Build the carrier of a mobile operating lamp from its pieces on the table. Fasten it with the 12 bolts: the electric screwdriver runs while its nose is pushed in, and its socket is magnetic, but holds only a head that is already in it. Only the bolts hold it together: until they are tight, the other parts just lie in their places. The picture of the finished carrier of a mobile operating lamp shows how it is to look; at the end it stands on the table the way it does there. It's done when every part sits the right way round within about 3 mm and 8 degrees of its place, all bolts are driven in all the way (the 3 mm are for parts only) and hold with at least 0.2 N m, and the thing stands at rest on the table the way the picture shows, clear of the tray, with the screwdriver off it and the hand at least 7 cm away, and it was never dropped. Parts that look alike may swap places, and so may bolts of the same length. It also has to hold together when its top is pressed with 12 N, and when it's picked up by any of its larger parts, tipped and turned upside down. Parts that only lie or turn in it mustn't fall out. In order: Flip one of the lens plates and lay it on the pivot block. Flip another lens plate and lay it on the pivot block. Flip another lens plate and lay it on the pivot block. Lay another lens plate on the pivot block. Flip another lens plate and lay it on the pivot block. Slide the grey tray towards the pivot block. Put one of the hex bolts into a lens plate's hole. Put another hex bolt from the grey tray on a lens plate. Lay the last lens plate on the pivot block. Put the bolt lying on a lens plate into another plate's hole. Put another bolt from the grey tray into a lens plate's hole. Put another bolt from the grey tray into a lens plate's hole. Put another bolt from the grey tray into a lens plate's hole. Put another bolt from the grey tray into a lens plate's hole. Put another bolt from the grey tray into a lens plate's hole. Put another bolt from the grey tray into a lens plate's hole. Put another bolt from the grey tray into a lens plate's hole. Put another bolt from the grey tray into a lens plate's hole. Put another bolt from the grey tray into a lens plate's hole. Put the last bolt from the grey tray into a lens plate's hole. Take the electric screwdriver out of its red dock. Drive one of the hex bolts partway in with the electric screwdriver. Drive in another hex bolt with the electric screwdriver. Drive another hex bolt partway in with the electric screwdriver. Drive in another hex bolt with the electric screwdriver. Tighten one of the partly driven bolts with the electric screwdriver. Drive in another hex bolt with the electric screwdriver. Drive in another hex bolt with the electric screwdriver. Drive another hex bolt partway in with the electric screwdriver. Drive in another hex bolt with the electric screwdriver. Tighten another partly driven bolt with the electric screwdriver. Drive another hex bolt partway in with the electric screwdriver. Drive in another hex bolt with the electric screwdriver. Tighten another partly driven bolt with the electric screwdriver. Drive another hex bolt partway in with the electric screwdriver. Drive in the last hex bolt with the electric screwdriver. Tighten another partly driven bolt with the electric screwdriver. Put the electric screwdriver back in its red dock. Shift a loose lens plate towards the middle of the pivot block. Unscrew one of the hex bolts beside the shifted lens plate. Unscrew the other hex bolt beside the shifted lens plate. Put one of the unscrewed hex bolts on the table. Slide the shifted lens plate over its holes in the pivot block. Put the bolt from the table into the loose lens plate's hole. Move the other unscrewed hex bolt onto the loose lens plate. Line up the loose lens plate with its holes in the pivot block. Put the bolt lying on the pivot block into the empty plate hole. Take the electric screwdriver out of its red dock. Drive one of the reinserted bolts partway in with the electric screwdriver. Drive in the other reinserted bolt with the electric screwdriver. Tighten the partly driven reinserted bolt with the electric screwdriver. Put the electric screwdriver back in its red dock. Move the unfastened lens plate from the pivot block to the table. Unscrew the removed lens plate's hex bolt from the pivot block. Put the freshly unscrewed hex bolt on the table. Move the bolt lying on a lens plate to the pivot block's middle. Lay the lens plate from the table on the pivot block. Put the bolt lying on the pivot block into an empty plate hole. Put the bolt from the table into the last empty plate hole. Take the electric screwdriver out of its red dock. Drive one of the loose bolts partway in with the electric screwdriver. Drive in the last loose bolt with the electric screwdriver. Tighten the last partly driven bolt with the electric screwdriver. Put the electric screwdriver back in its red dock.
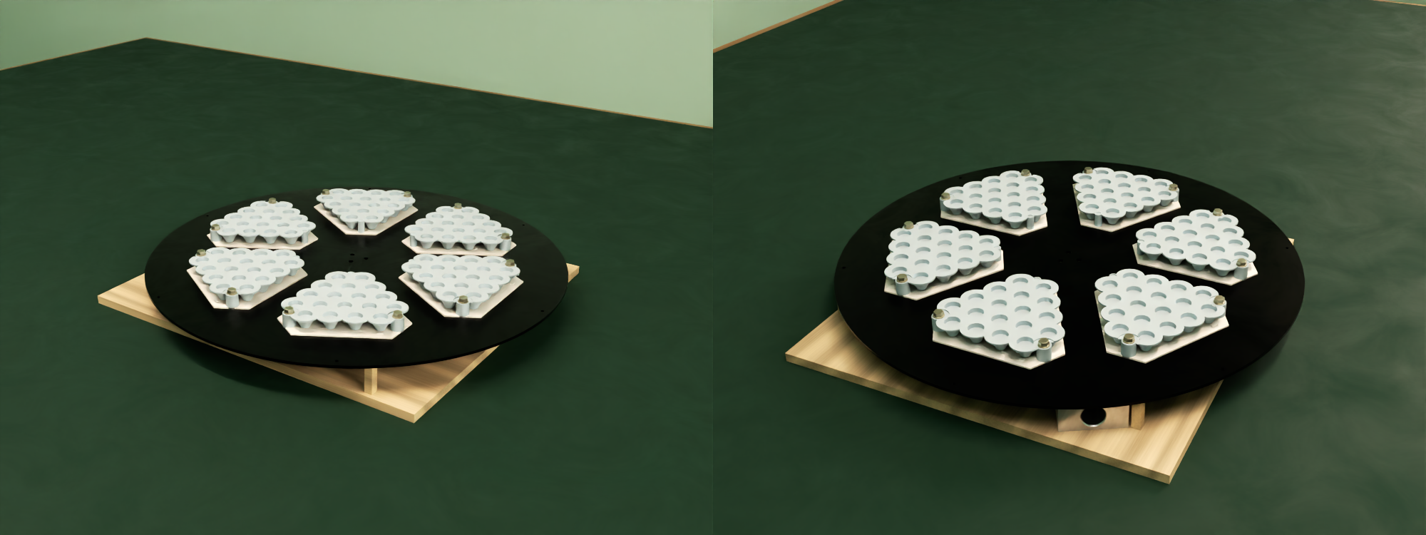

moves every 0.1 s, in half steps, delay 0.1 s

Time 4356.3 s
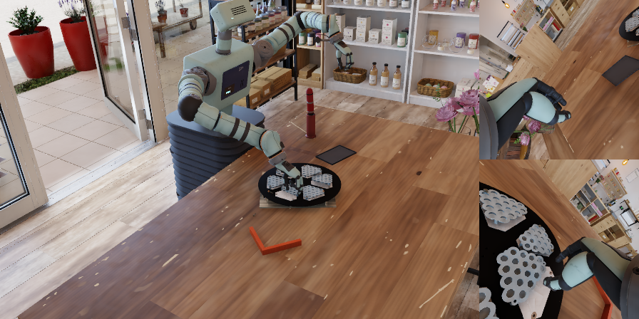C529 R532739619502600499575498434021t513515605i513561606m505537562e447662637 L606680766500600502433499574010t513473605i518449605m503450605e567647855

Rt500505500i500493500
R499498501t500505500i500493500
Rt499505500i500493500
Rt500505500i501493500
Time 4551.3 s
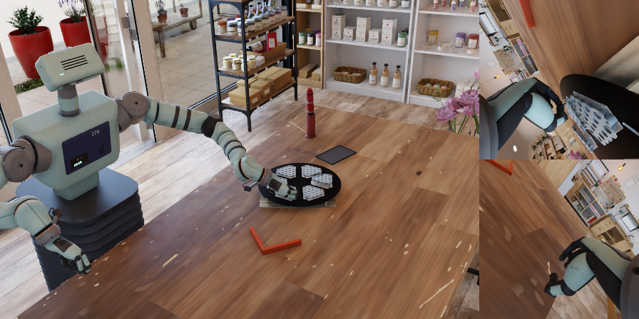C529 R377716500502600500588498453018t514518591i514560592m505536562e281670504 L533740614569548554447484583000t515464589i516454591m506463557e460699677

hold
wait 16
L497500500
L494502500
L496502501
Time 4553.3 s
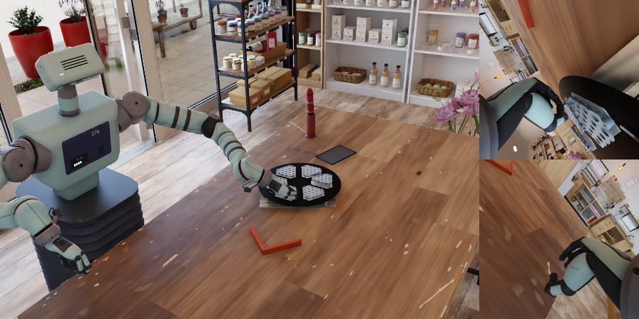C529 R377716500502600500588498453018t514518591i514560592m505536562e281670504 L533740614569548554447484583000t515464589i516454591m506463557e460699677

L496502501
hold
hold
hold
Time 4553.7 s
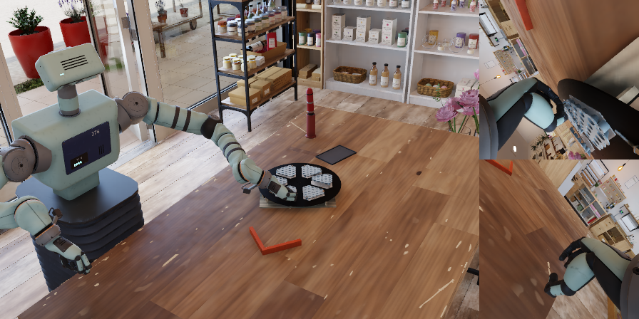C529 R377716500502600500588498453018t514518591i514560592m505536562e281670504 L532741614569548554447484583000t515464589i516454591m506463557e459700677

hold
hold
hold
hold
hold
hold
hold
hold
hold
hold
hold
hold
hold
hold
hold
hold
hold
hold
hold
hold
hold
hold
hold
hold
hold
hold
hold
hold
hold
hold
hold
hold
hold
hold
hold
hold
hold
hold
hold
hold
hold
hold
hold
hold
hold
hold
hold
hold
hold
hold
hold
hold
hold
hold
hold
hold
hold
L500498503
hold
L500498503
L500498503
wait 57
L499498501
hold
L499500501
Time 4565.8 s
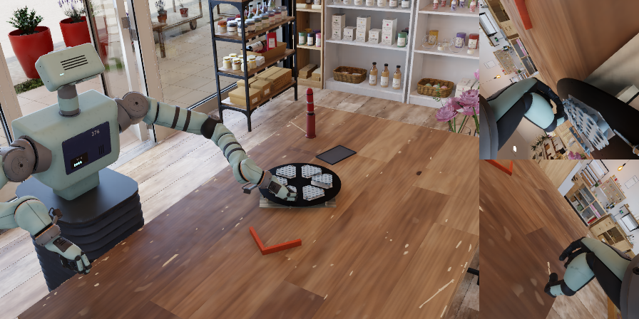C529 R377716500502600500588498453018t514518591i514560592m505536562e281670504 L533742614569548554447484583000t515464589i516454591m506463557e459700677

L499500501
hold
L499498501
hold
hold
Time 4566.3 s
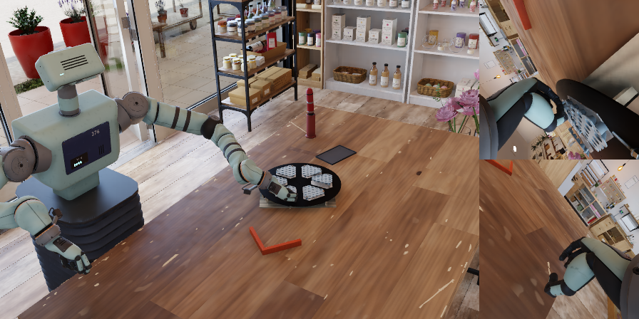C529 R377716500502600500588498453018t514518591i514560592m505536562e281670504 L533742614569548554447484583000t515464589i516454591m506463557e459700677

hold
hold
hold
hold
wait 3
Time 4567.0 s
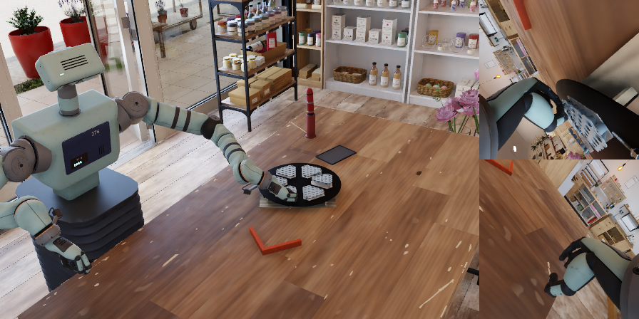C529 R377716500502600500588498453018t514518591i514560592m505536562e281670504 L533742614569548554447484583000t515464589i516454591m506463557e459700677

hold
hold
hold
hold
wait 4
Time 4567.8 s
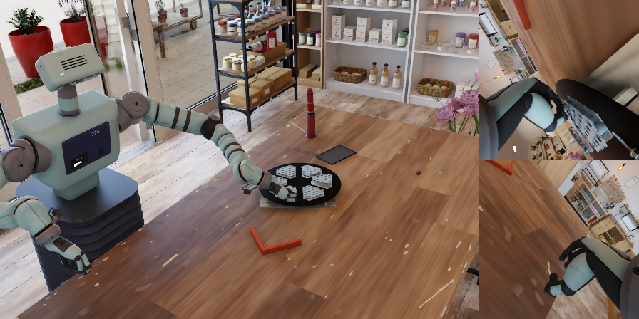C529 R377716500502600500588498453018t514518591i514560592m505536562e281670504 L533742614569548554447484583000t515464589i516454591m506463557e459700677

hold
hold
hold
hold
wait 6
